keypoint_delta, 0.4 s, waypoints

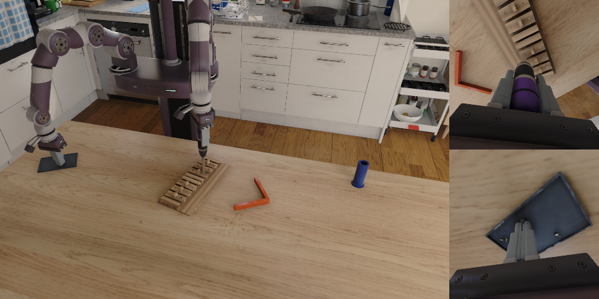R -677 859 1119, 6 100 5, -96 5 27, 0. L -81 691 1030, 0 100 0, -43 0 90, 35. Base. Camera 876, 0 58 81, 100 0 0

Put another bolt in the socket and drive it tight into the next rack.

R500500501504500497495500500 L500507501505500490496500508 B500500500
